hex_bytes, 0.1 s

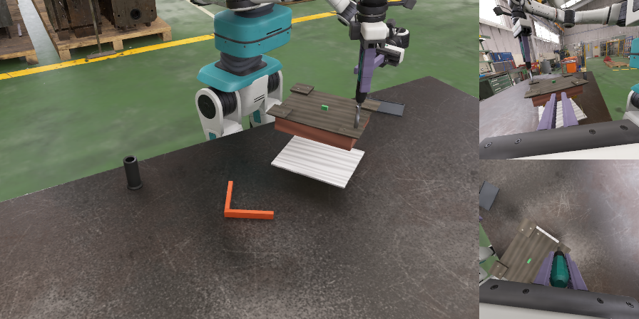R 313 478 971, 7 100 0, -5 0 -100, 27. L 392 580 1276, -69 14 -71, -72 0 69, 13. Base. Camera 802, 0 59 81, 100 0 0

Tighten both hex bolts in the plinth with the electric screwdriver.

8007FE8007DD7FF99EFFF800800800800800800E6B800800800
